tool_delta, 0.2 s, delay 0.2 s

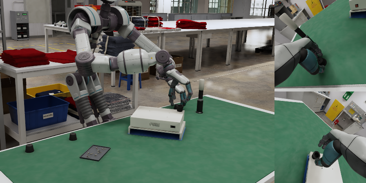R 262 534 1867, 0 100 1, 85 0 -52, 55, tips 21 20 153, 34 96 154, 9 96 155. L 289 681 2215, 0 100 0, -85 0 53, 42, tips 21 -27 153, 33 -90 154, 9 -90 154. Base. Camera 715, 1 26 97, 100 -3 0

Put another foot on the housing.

R500500500500500500501t500500500i500500500m500500500 L500500500500500500490t500495500i500506500m500506500 B500500500
